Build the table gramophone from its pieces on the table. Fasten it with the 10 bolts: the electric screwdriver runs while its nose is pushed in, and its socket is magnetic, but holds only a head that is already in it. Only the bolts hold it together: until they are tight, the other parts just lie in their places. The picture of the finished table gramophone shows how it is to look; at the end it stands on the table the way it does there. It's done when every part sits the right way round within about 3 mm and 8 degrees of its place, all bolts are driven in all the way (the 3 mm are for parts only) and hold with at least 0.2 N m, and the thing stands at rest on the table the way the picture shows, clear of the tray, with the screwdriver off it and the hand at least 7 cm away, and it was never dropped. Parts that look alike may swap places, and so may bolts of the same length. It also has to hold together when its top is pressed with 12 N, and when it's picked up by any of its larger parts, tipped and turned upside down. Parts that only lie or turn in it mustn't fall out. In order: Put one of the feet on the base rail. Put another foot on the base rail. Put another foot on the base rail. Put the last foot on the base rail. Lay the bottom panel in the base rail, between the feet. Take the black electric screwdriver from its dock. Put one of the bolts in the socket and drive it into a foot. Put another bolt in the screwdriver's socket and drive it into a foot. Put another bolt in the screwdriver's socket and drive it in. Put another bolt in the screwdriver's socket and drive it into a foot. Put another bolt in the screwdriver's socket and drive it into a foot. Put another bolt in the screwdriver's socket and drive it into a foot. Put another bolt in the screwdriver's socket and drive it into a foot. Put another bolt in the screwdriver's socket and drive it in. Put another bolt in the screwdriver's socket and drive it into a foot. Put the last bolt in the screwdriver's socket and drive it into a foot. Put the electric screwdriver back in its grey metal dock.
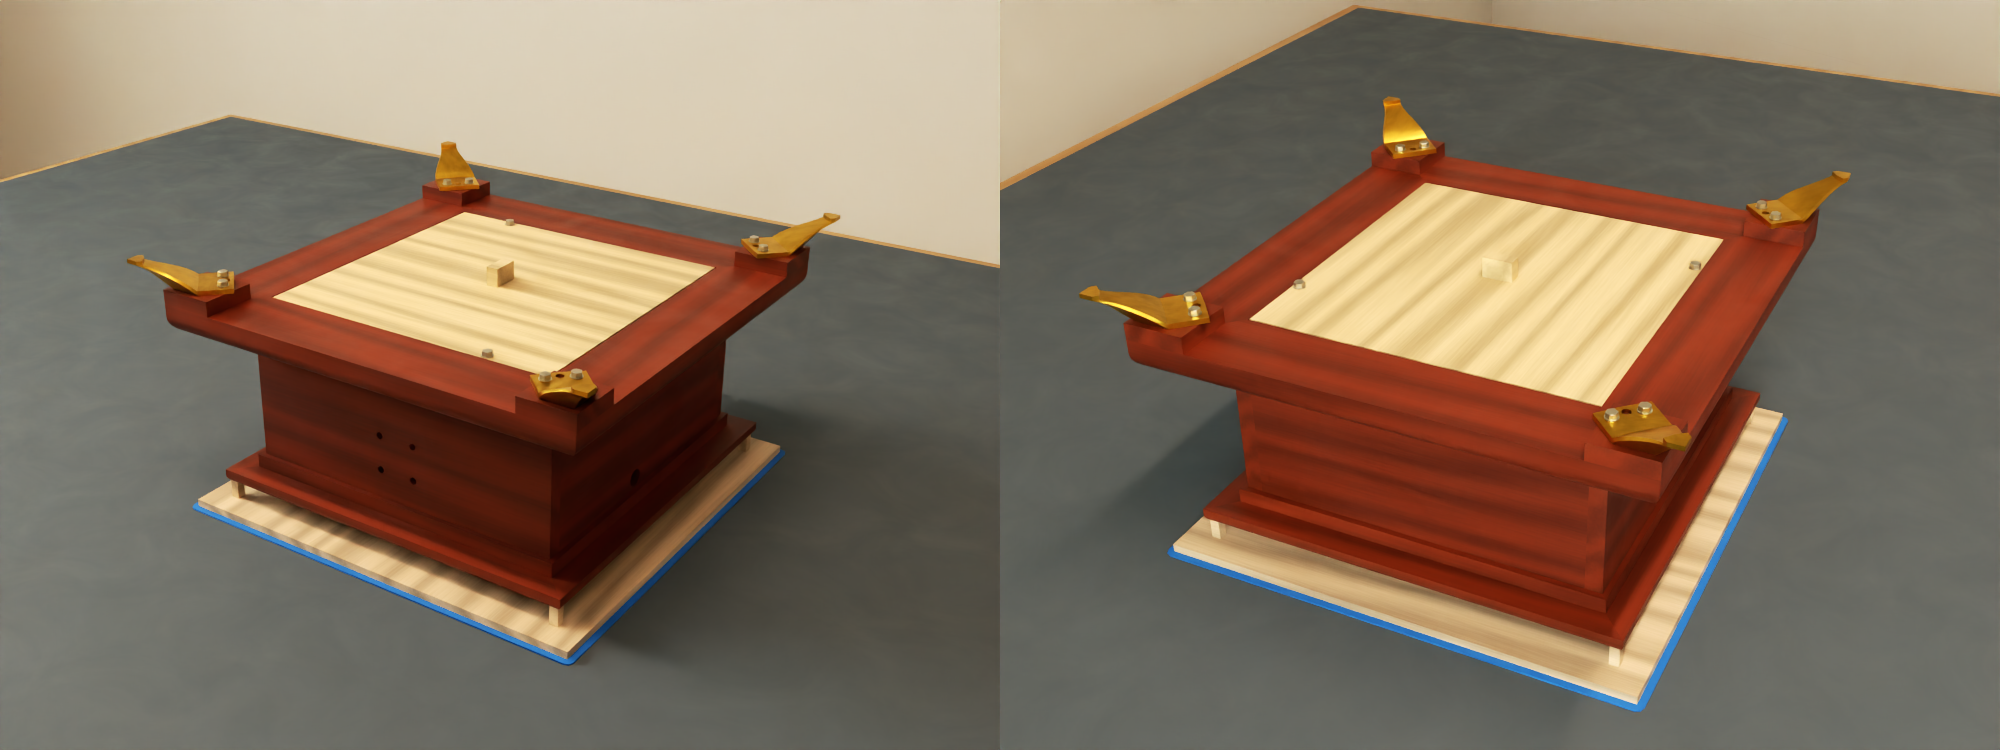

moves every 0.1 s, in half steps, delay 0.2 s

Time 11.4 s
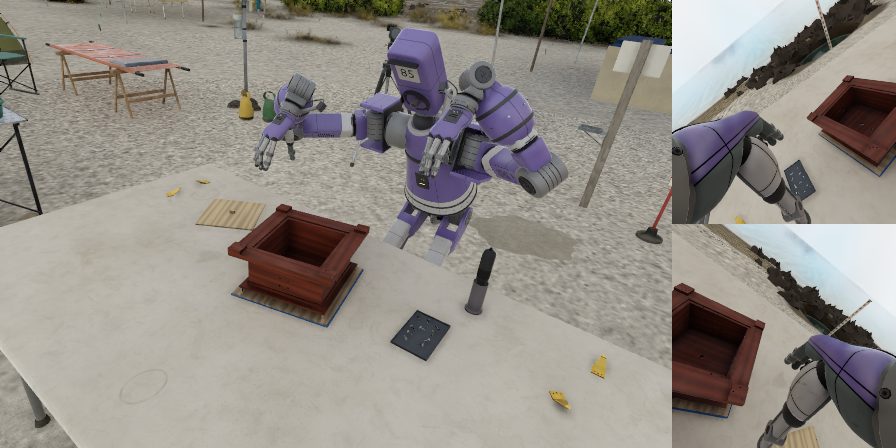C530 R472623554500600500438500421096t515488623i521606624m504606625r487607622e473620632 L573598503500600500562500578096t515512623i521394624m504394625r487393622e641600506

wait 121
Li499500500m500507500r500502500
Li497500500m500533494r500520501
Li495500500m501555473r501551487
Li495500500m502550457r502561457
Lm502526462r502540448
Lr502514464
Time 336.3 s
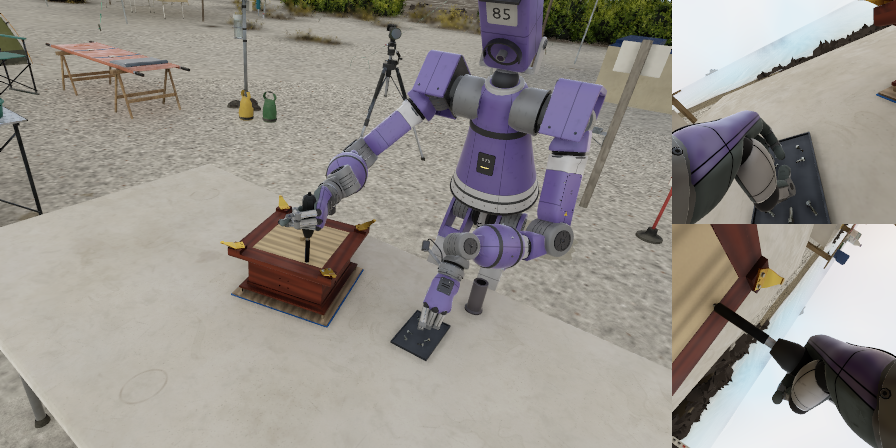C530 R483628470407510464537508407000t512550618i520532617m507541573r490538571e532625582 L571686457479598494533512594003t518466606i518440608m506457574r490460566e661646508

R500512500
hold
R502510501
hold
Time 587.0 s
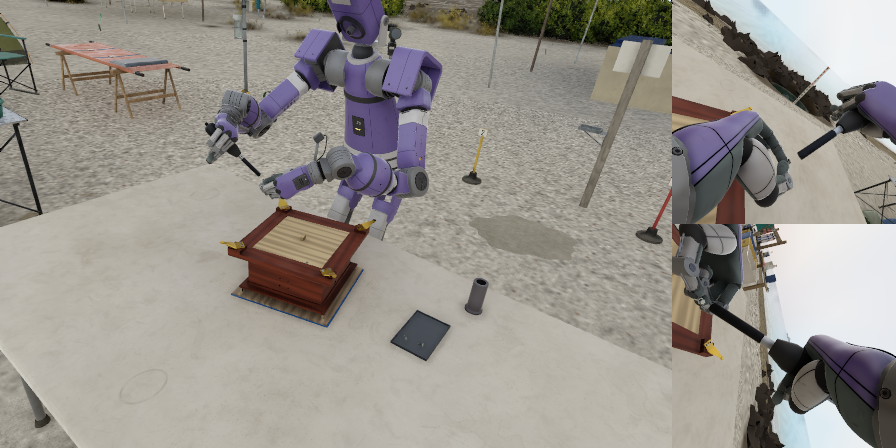C530 R432611518451565442548464420000t512551618i520532617m507541572r490539569e442618631 L464630528422536551547479586000t518460606i519447608m506456568r490459560e572637564

L497496501513514501500
L497496501516516500500
L499496502513512501500
L499496502507508500500
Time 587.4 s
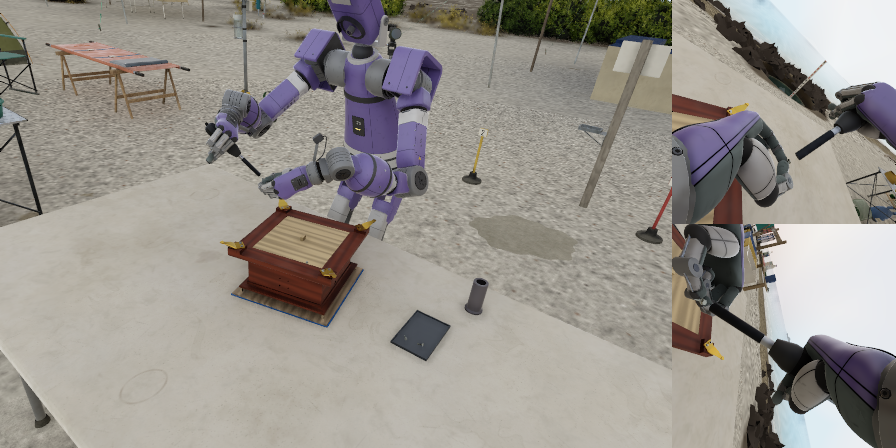C530 R432611518451565442548464420000t512551618i520532617m507541572r490539569e442618631 L464629529425532558552474581000t518460606i519447608m506456568r490459560e571635561

L500498500503504499500
L500498500
hold
hold
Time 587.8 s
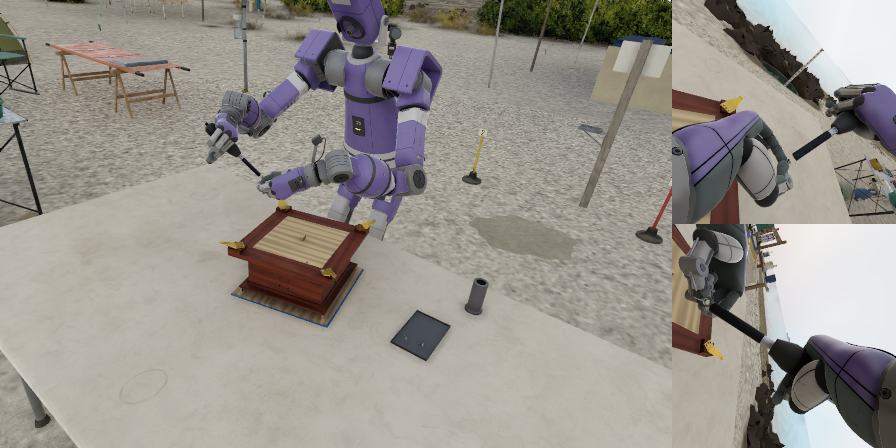C530 R432611518451565442548464420000t512551618i520532617m507541572r490539569e442618631 L464628529429528565557469576000t518460606i519447608m506456568r490459560e569634559

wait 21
Li500502499
hold
hold
hold
hold
hold
hold
hold
L499498502
L498494503
L496494502497498501500
L496494500
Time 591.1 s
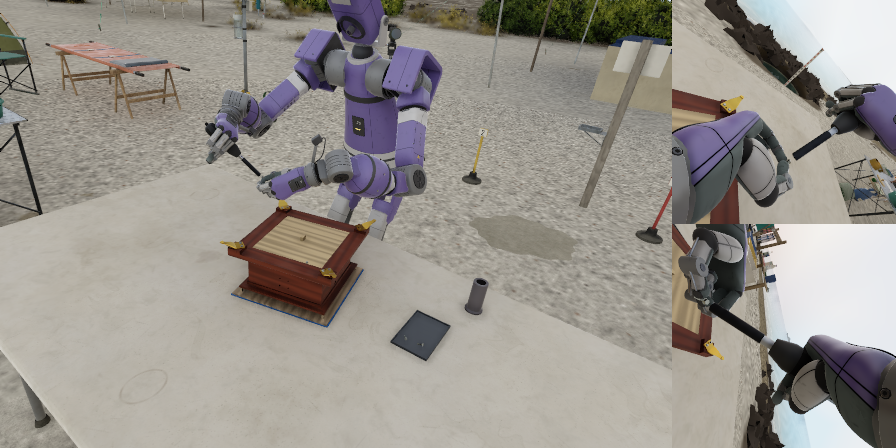C530 R432611518451565442548464420000t512551618i520532617m507541572r490539569e442618631 L464628529429528565557469576000t518460606i519447608m506456568r490459560e569634559

L496494500
L496496500
L496498500
hold
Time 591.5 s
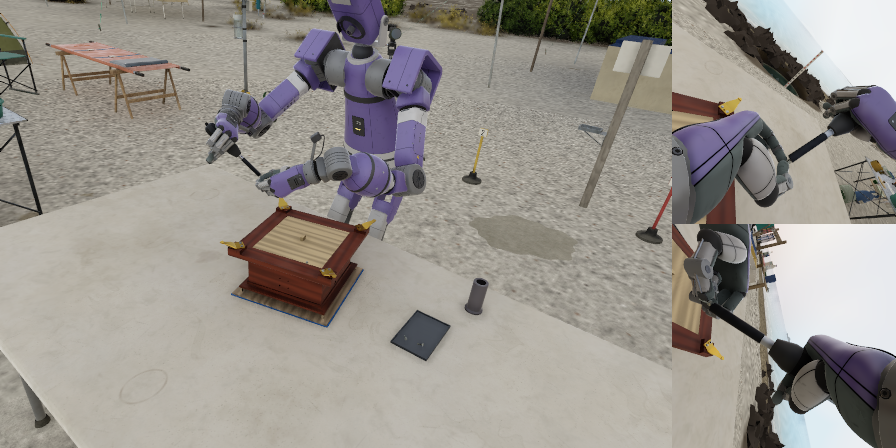C530 R432611518451565442548464420000t512551618i520532617m507541572r490539569e442618631 L463627529429529564557470577000t518460606i519447608m506456568r490459560e568633559

L498500499
hold
L498500499
hold
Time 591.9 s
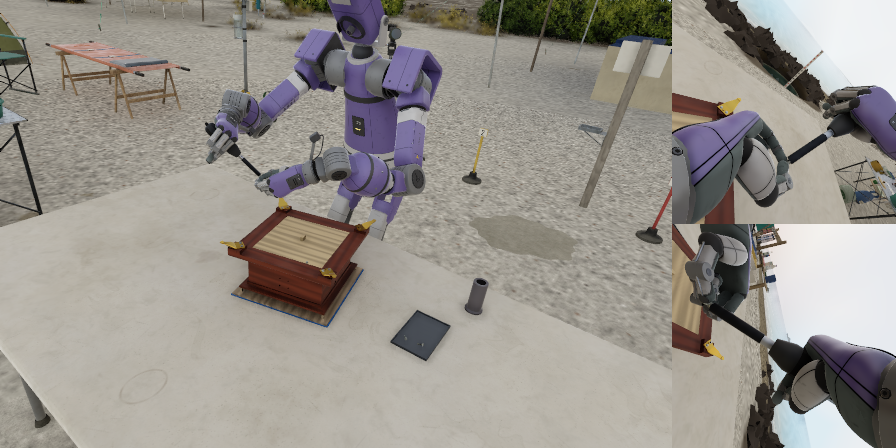C530 R432611518452565442548464420000t512551618i520532617m507541572r490539569e442618631 L462627529429529564557470577000t518460606i519447608m506456568r490459560e568633559

L499500502
hold
L501500498
L502500497501500498500
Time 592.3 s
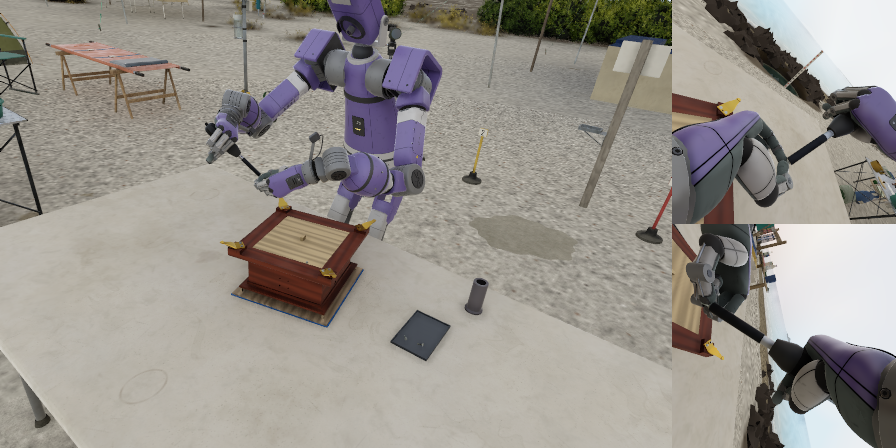C530 R432611518452565442548464420000t512551618i520532617m507541572r490539569e442618631 L462627529429529564557470577000t518460606i519447608m506456568r490459560e567633559

L503500499504496493500
L501500503507494488500
L500498504509492484500
L501496503509492484500
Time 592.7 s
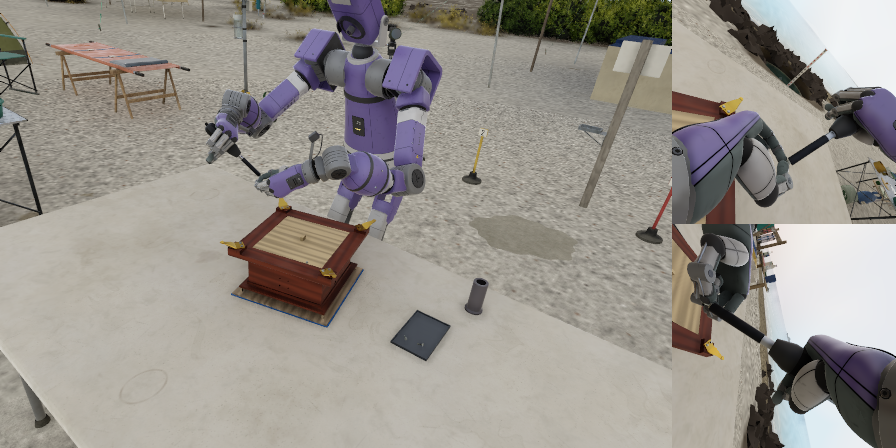C530 R431611518451565442548464420000t512551618i520532617m507541572r490539569e442618631 L462627529429529564555468577000t518460606i519447608m506456568r490459560e567633558

L501496503506492485500
L500498500504494489500
L499498502504496493500
L502500501
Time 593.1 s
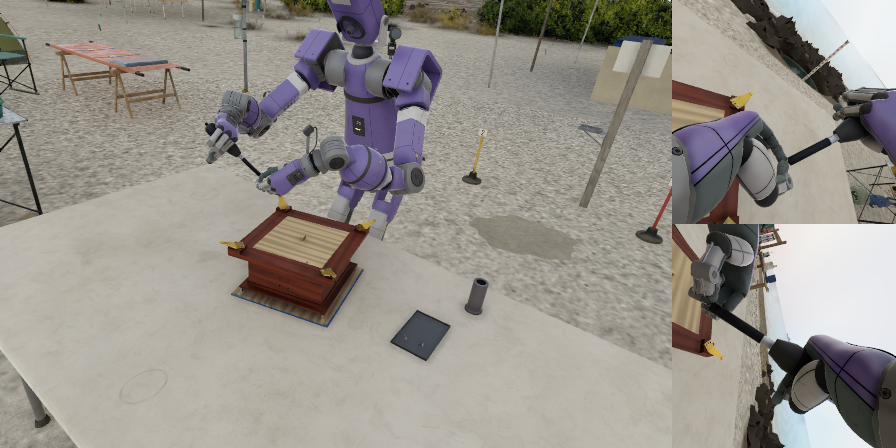C530 R432611518452565442548464420000t512551618i520532617m507541572r490539569e442618631 L462626529429534561545456578000t518460606i519447608m506456568r490459560e566631556

L506504501
L512510500
L513514501
L512512502
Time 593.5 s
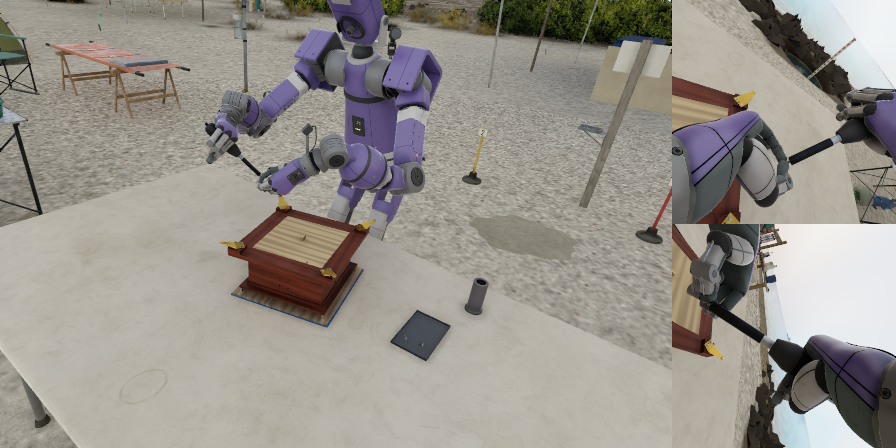C530 R432611518452565442548464420000t512551618i520532617m507541572r490539569e442618631 L463627529428535561544454578000t518460606i519447608m506456568r490459560e566631556

L511508501
L507508500
hold
hold
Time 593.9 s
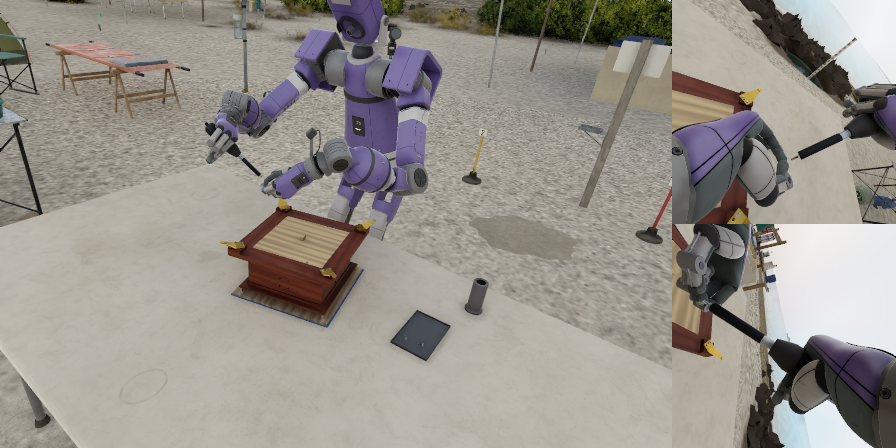C530 R431611518452565442548464420000t512551618i520532617m507541572r490539569e442618631 L465629530428535561544454577000t518459606i519448607m506456568r490459560e569632557

hold
hold
hold
hold
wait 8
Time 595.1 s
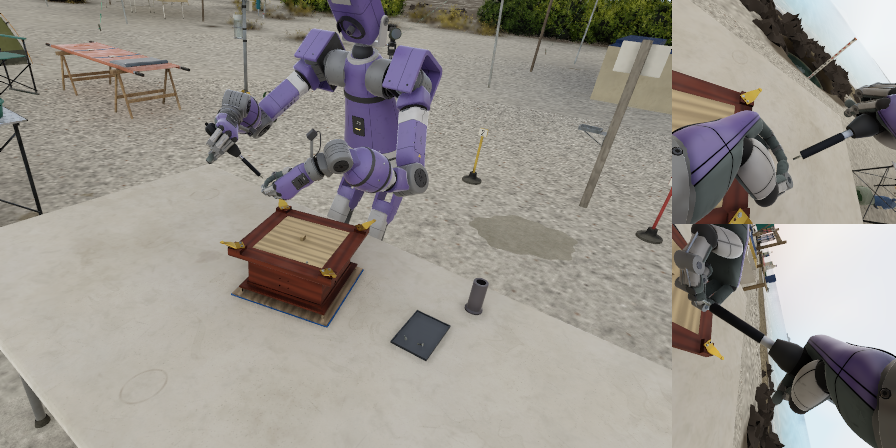C530 R432611518451565442548464420000t512551618i520532617m507541572r490539569e442618631 L466630530429535561544454577000t518459606i519448607m506456568r490459560e570632557

hold
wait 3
R508498502496498502500 L504498500r500500501
R522496501489494507500 L512494495t500502500i500498500m500500502r500501503
R546496501477488517500 L524492491t500506500i499493500m500499503r500501505
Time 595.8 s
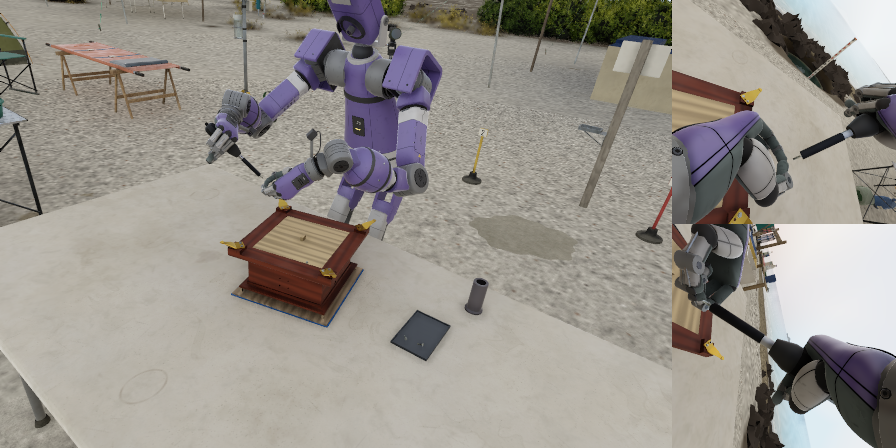C530 R432611518451565442548464420000t512551618i520532617m507541572r490539569e442618631 L466630530429535561544454577000t518459606i519448607m506456568r490459560e570632557

R574496499463484525500 L534490485t500507501i499492501m500499504r500501505
R593502498461480533500 L543488481m500500502
R603510497467478538500 L552482477t500502500m500500502
R605516498477480544500 L558480475
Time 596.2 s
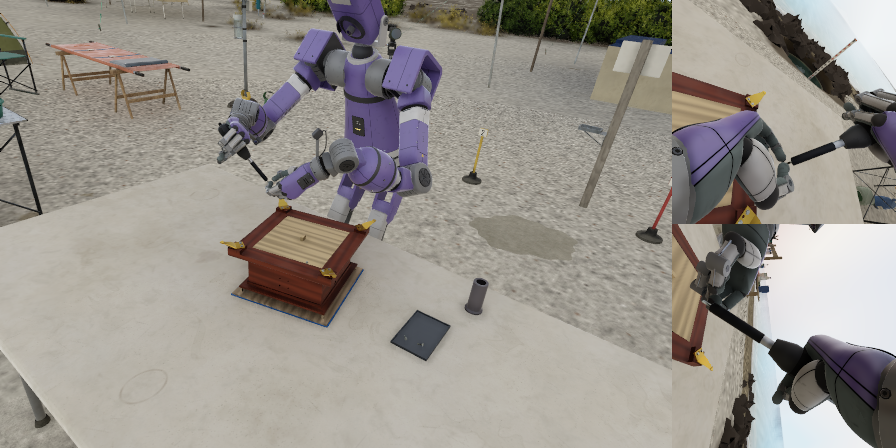C530 R441610517450548428559458431000t512551618i520532617m507541572r490539569e446625636 L470628528428535561543454578000t518464606i518442607m506455571r490460565e573631557

R605520498491484548500 L557480473m500500501
R605520498505486551500e521506487 L558480471m500501501
R603516497518488554500 L556482470
R584518498520490546500 L550486473
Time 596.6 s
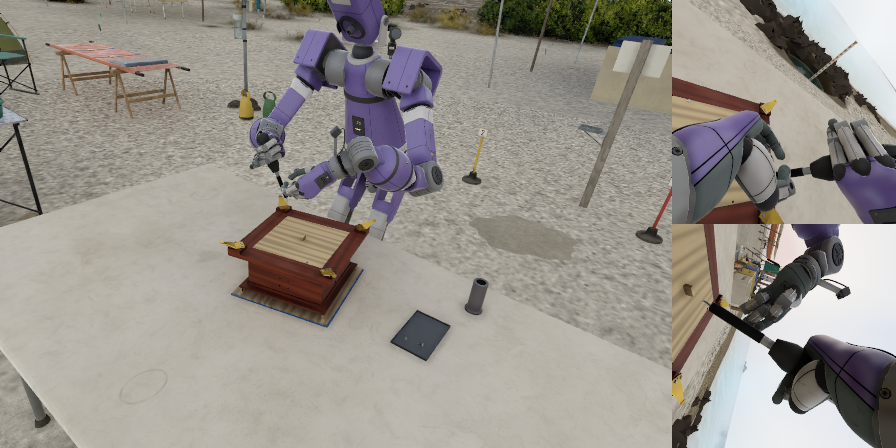C530 R463612516451517415580470448000t512551618i520532617m507541572r490539569e453632639 L482624522428535560543454578003t518466606i518440608m507456573r490460566e581629555

R555534501515494530500 L541488480
R527540501510498515500 L531490486
R511538501 L521494491
R502524501 L512496495
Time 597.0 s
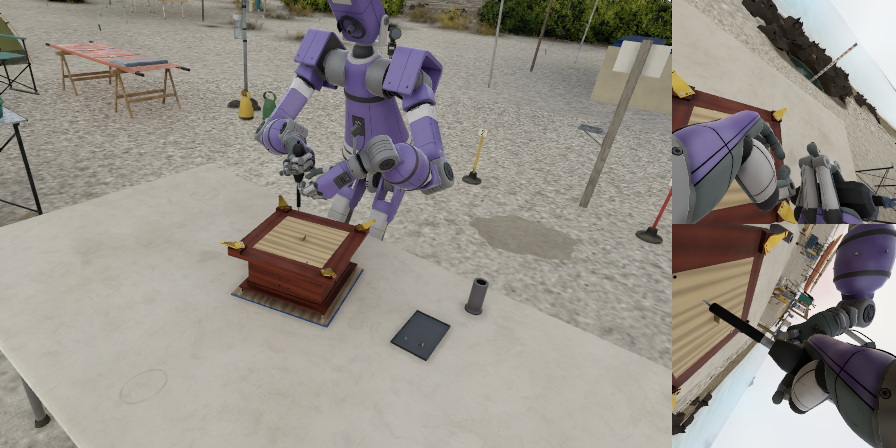C530 R481617516452510413588504453000t512551618i520532617m507541572r490539569e456631634 L493621517428535561543454578003t518466606i518440608m507456574r490460566e588626554

R499512502
hold
hold
R500500500
